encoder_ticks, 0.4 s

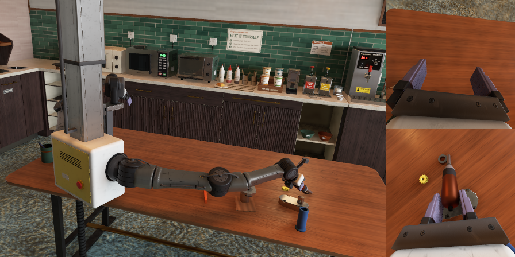R joints 81 59 -55 30 -99 59 -26, 636 -758 114, 69 -12 -72, -17 -99 0, 36. L joints 108 59 -72 101 76 -101 51, 546 383 319, 56 14 -82, 26 -97 0, 94. Torso joints 116. Base. Camera -826 -1171 867, 77 55 -33, 60 -80 6
2974,2714,1426,2387,922,2716,1750,36,3274,2725,1228,3199,2915,903,2633,94,116,0,0,2048

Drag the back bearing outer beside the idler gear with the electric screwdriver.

2970,2715,1434,2392,939,2724,1730,0,3274,2724,1228,3199,2915,903,2633,94,116,0,0,2048
